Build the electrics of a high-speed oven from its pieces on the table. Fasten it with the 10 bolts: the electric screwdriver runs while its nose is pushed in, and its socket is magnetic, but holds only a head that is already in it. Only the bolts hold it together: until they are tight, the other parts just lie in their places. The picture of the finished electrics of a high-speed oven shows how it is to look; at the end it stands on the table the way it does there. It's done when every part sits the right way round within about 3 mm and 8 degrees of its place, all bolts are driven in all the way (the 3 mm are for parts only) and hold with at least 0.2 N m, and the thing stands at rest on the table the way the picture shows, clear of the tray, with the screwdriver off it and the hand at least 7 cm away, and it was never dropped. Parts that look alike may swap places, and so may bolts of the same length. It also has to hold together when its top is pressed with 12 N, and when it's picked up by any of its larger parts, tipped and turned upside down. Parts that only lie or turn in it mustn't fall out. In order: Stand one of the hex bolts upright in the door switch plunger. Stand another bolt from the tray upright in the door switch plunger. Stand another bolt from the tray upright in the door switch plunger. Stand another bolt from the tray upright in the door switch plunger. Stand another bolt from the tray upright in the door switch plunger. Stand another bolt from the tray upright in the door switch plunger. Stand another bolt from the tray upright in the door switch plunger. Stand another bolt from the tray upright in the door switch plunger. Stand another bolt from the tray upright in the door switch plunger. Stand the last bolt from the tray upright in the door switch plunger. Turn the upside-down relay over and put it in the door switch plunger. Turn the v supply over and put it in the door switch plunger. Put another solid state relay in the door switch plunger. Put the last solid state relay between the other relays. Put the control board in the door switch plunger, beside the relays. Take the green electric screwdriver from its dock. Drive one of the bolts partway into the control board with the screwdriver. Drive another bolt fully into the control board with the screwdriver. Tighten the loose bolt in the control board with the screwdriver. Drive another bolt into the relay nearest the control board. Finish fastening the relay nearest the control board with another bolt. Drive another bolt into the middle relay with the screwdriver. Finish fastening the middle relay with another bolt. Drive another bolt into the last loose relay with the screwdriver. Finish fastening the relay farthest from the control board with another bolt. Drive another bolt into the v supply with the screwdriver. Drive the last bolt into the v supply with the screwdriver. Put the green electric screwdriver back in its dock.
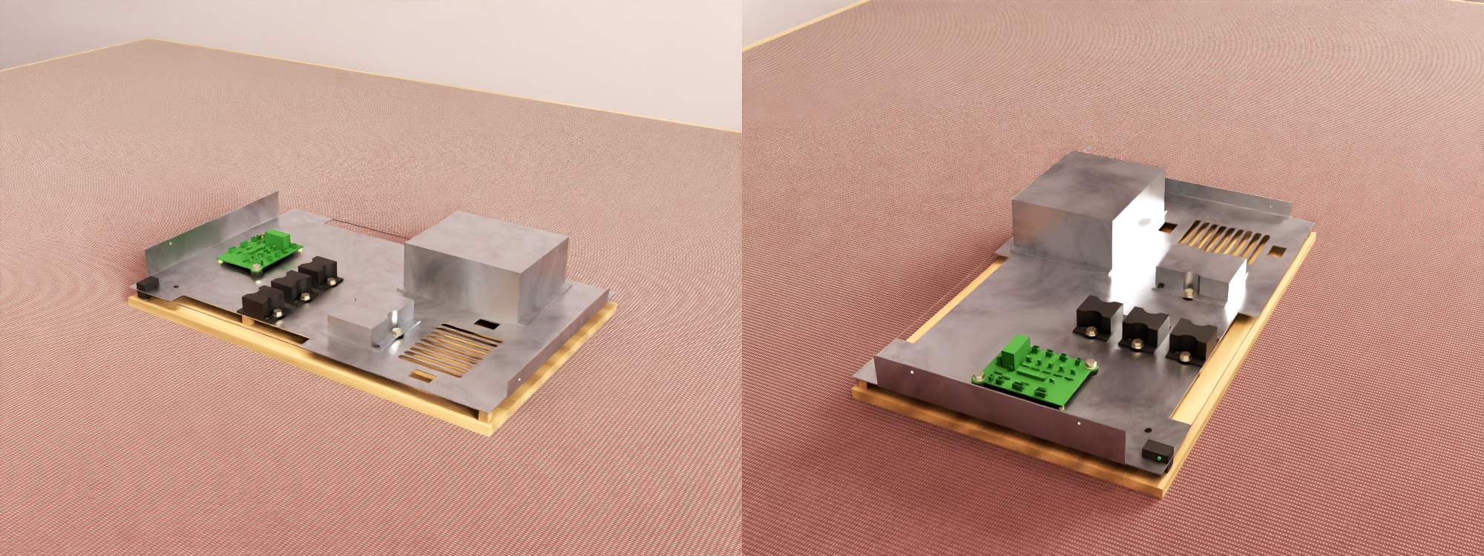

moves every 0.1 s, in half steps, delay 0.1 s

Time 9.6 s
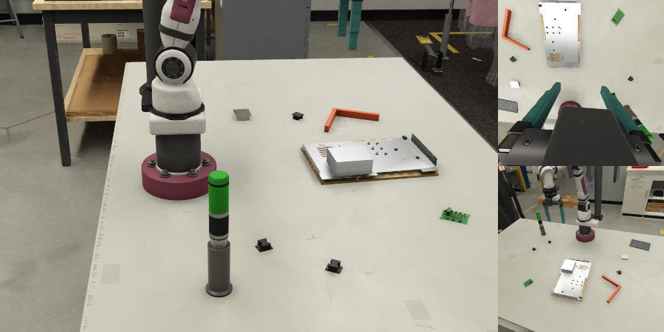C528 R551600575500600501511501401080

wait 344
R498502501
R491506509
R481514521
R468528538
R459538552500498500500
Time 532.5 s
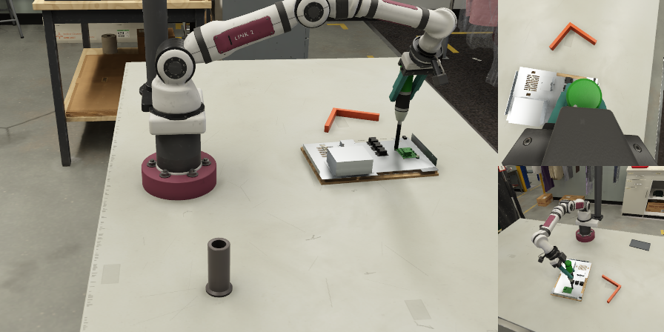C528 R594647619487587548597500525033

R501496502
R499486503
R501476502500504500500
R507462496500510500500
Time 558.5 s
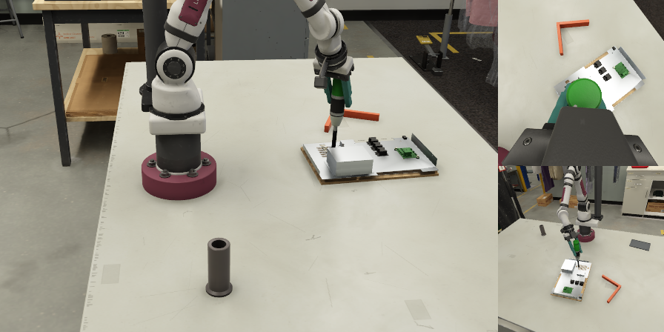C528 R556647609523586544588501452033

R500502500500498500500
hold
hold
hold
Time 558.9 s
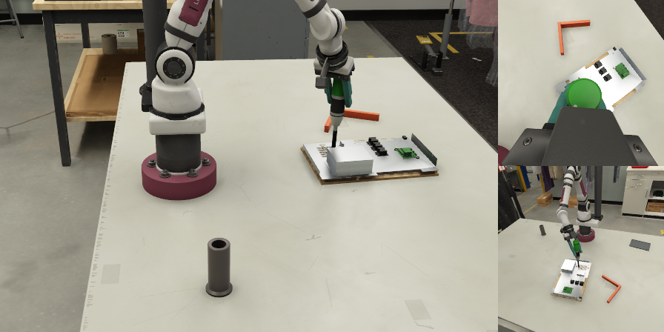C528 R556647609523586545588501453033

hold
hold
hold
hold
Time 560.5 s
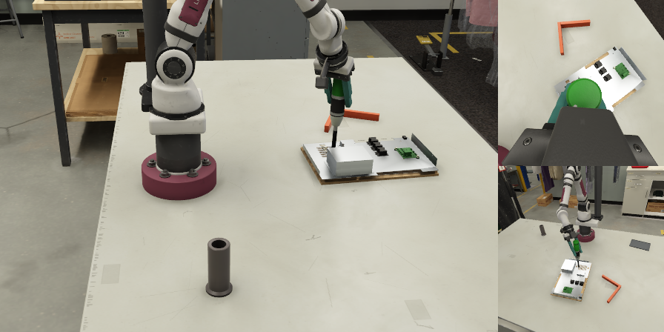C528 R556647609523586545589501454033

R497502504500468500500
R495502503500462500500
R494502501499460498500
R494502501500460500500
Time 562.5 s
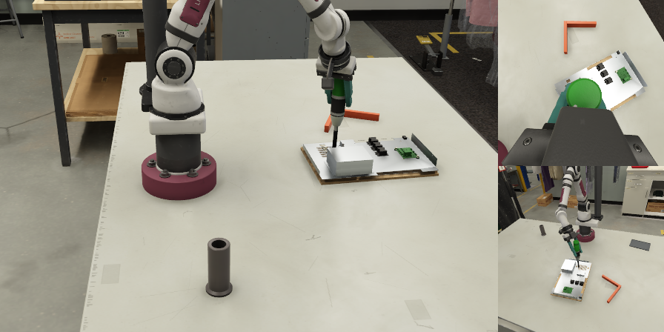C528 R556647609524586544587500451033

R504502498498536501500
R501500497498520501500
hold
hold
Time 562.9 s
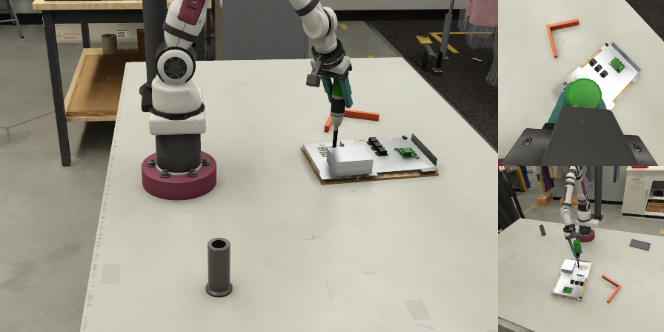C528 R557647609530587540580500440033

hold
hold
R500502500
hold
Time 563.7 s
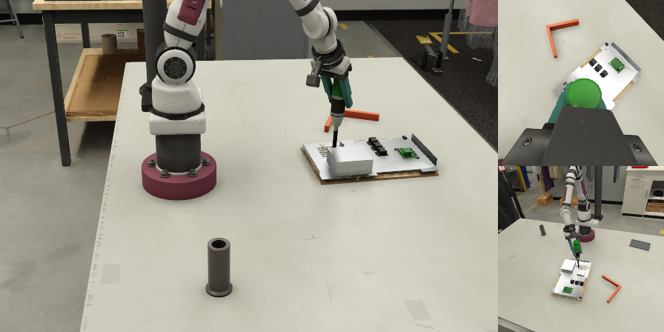C528 R557647609530586540580500440033

hold
hold
hold
hold
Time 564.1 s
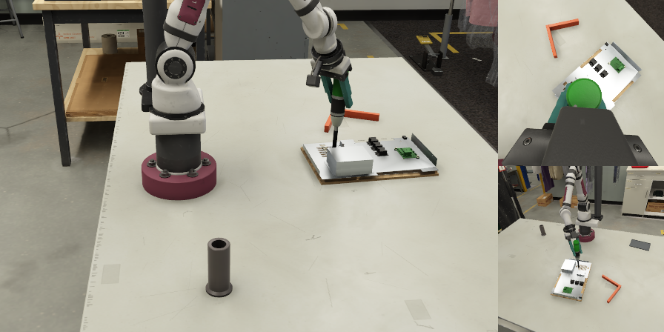C528 R557647609530587540580500440033

hold
hold
hold
hold
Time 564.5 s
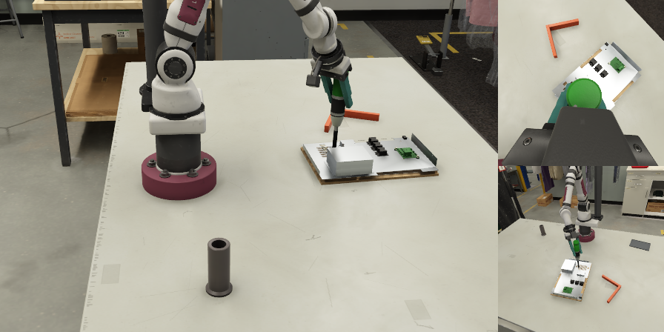C528 R557647609530587540580500440033

hold
hold
hold
R500498500
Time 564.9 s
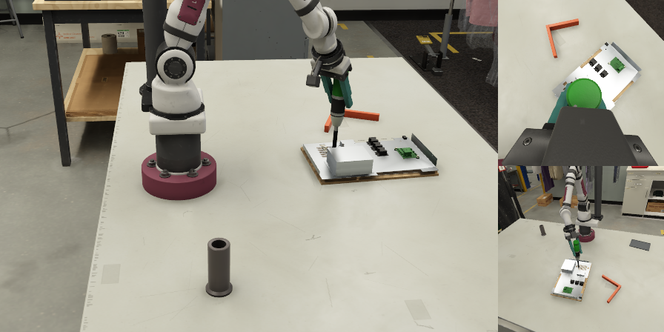C528 R557647609530587540580500440033

R500492500
R500482500
R500474500500498500500
R500472500500492500500
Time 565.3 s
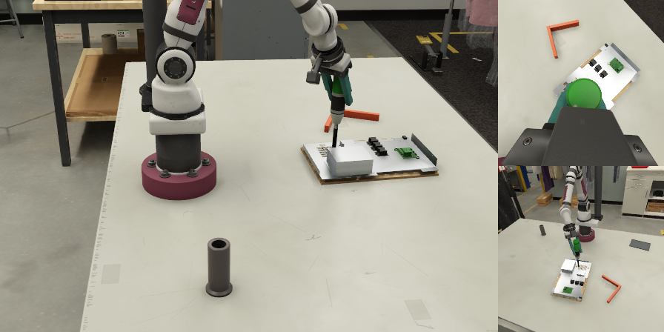C528 R557644609530587540580500440033

R500476500500486500500
R500488500500484500500
R498500501500484500500
R498506501500488500500
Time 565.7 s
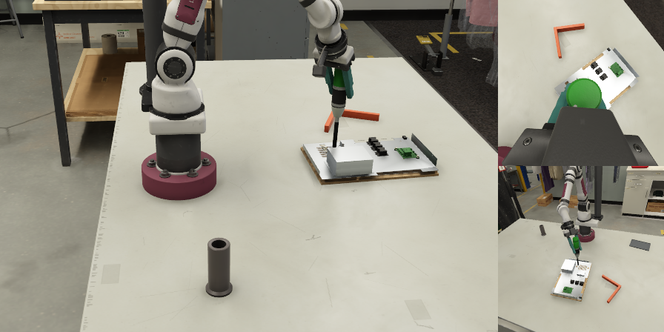C528 R556642609524587543587500451033

R498508501500494500500
hold
R500500500
hold
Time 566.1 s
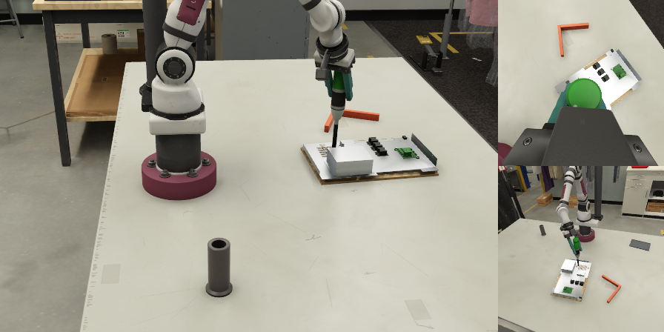C528 R556643609524587544588500452033

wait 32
R500498500500498500500
R498498501500494500500
R498498501500488500500
R498498501500480500500
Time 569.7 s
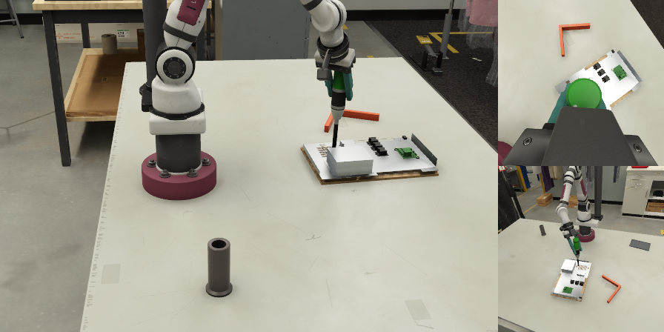C528 R556643609522587545590500456033

R496496502500472500500
R495498503500468500500
R496498500500470500500
R497500499500478500500
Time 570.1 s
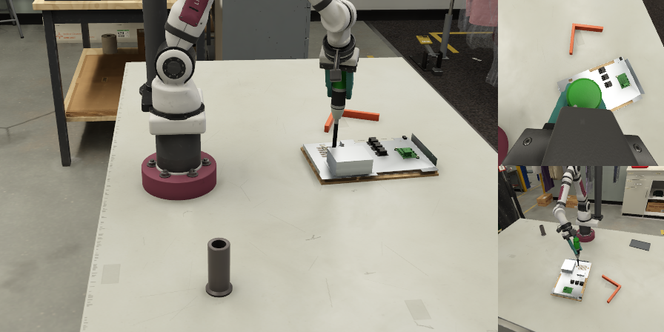C528 R555643610511587548597500477033

R498500501500486500500
R500500500500492500500
R500498500
hold
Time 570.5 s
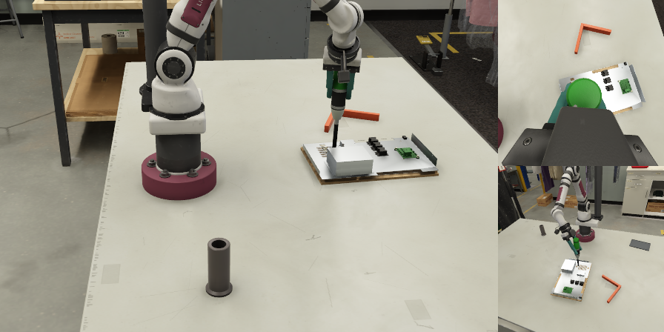C528 R555643610508587549599500484033

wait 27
R500502500
R500508500500498500500
R500514500
R500514500500498500500
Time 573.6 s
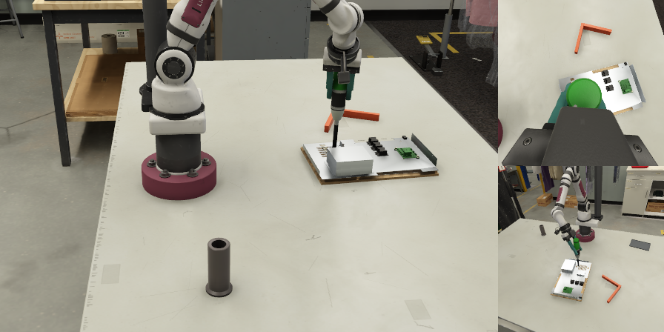C528 R555644610507587549599500485033

R500512500
R504506498
R501502497
R496500497
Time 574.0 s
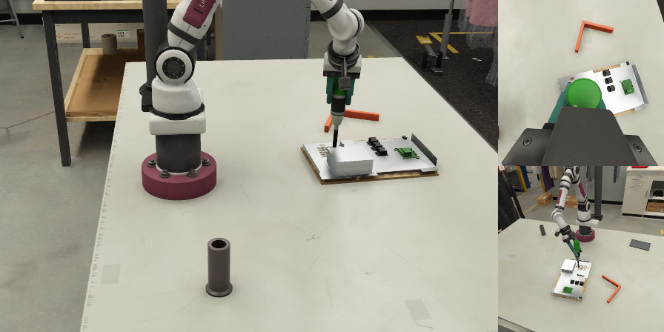C528 R555647610507587549599500485033

R496500500
R500500504
R503500505
R498500501
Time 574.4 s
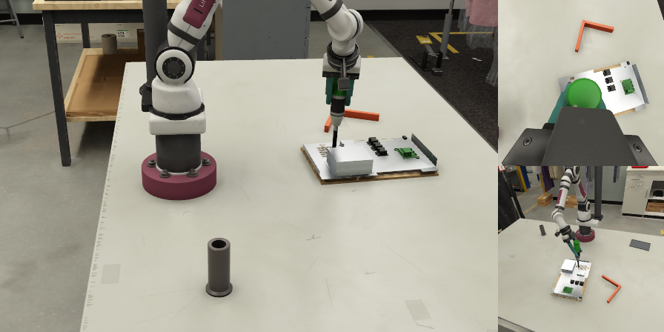C528 R555647610507587549599500485033

R495500498502494499500
R498500496503482501500
R499500498501470502500
R496500500500466500500
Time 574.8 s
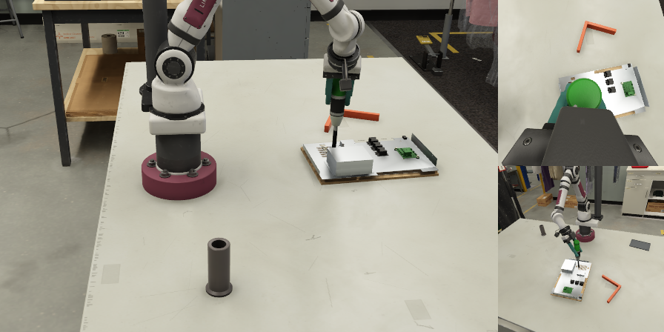C528 R555647610502586550600501495033

R494500501499466498500
R494498501500466500500
R496498500500472500500
hold
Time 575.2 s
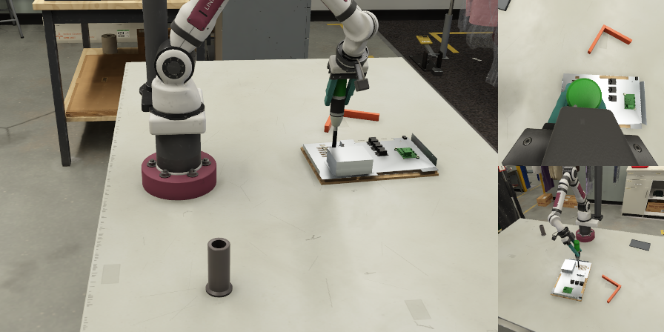C528 R553647610489587549597500522033

hold
R500498500500500500500
hold
hold
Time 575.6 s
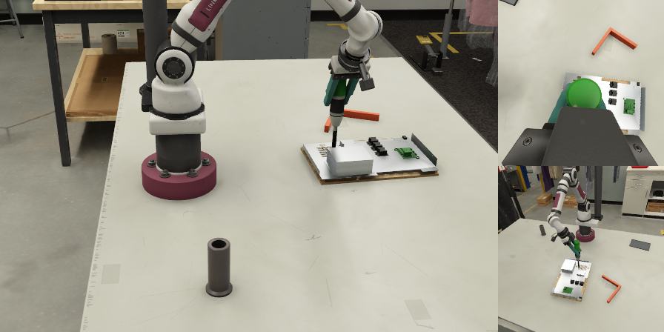C528 R553647610488587548597500524033

hold
hold
hold
hold
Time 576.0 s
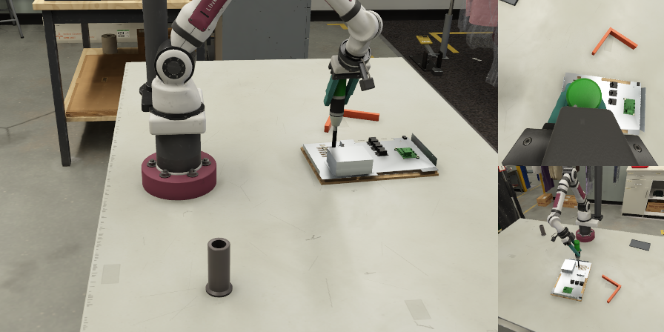C528 R553647610488587548597500524033

hold
hold
hold
hold
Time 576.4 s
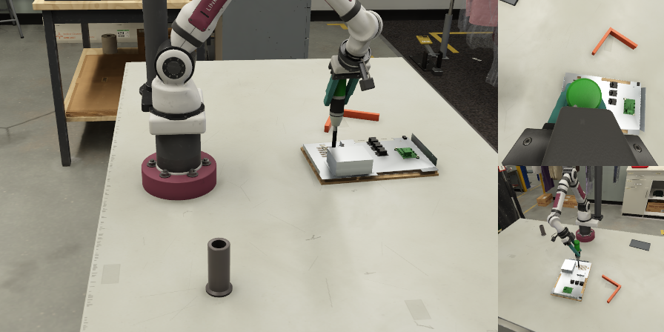C528 R553647610488587548597500524033

hold
hold
hold
hold
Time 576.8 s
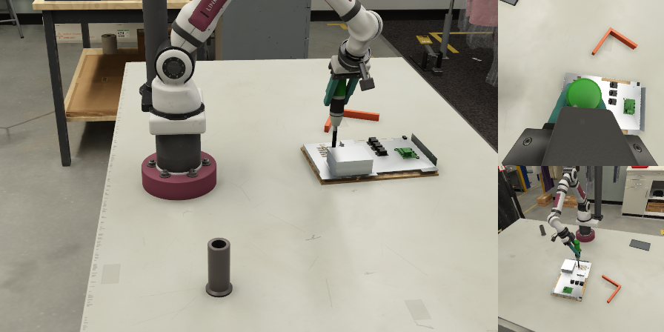C528 R553647610488587548597500524033

hold
hold
hold
hold
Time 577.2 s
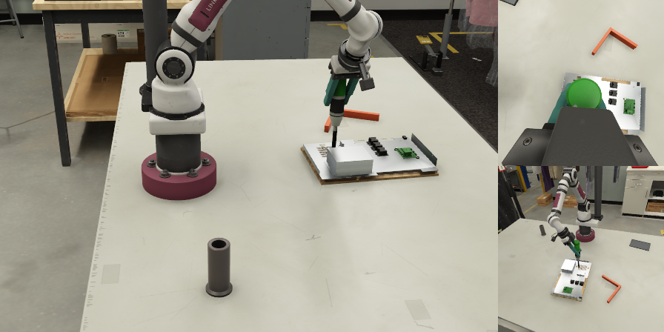C528 R553647610488587548597500524033

hold
R502494499
R502488499
R502478499
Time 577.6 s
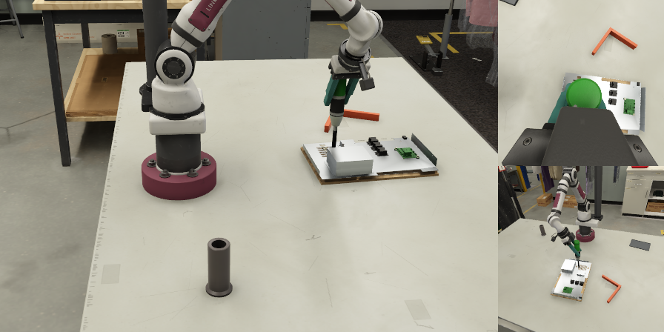C528 R553647610488587548597500524033

R504470500
R521468503
R540472504
R563480509
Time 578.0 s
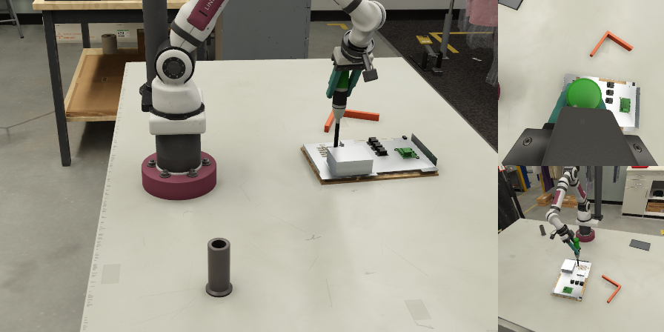C528 R558640610488587548597501524033

R579486514502500499500
R585492513
R586496511
R579498510
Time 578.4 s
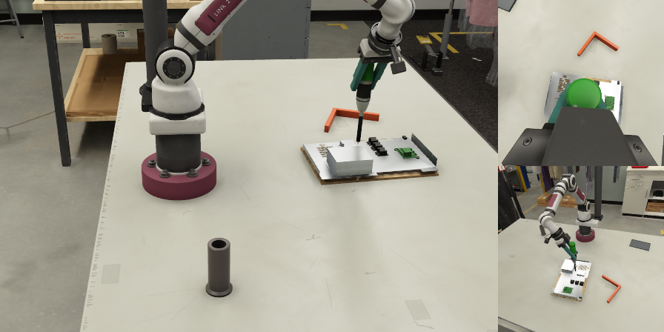C528 R575638613487586548597501524033

R567502509
R548510507
R530514505
R515512504
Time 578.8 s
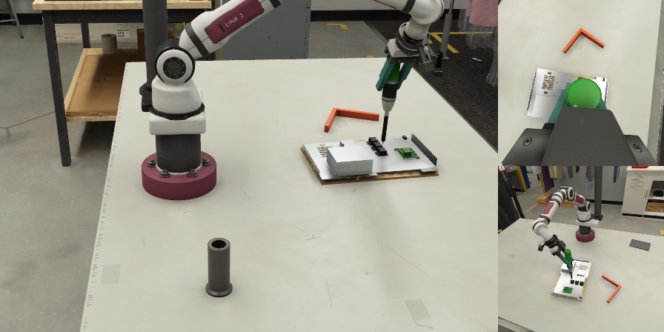C528 R585640614487586549597501524033

R505510502
hold
hold
hold
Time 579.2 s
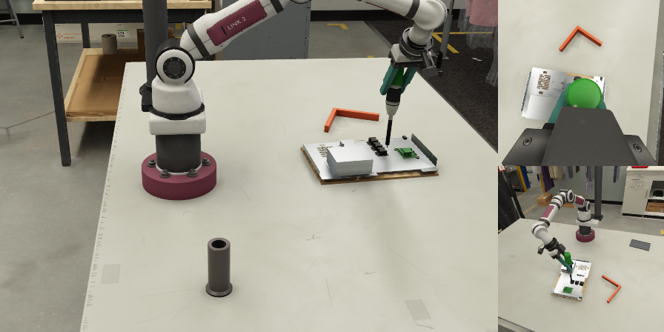C528 R587641615488586549597500524033

hold
hold
hold
hold
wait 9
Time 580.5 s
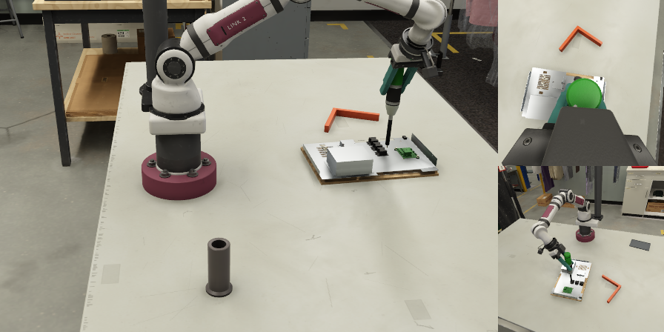C528 R587641615488586549597500524033

hold
hold
hold
hold
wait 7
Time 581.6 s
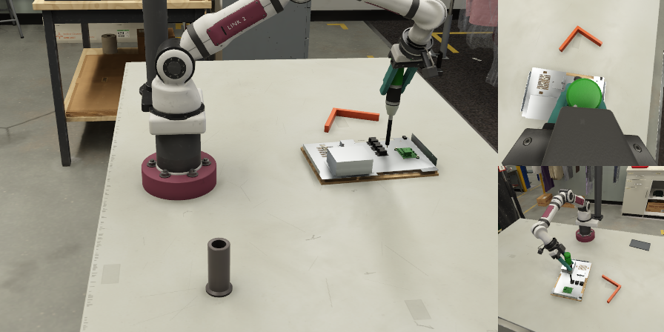C528 R587641615488586549597500524033

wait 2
R500502500
R499506498
R501510497
R501510497
R499508498
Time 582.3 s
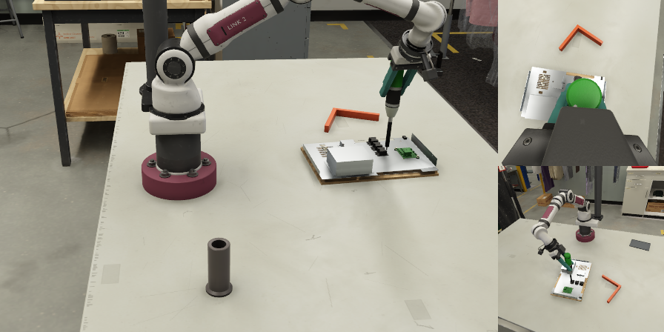C528 R587643614488586549597500524033

R500506500
R500504500
R500504500
hold
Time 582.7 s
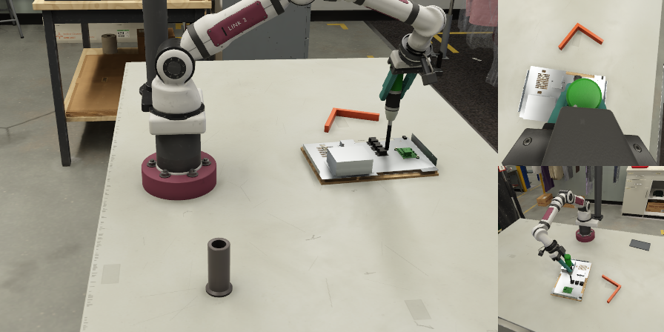C528 R587645614488586549597500524033

R502500499
hold
hold
hold
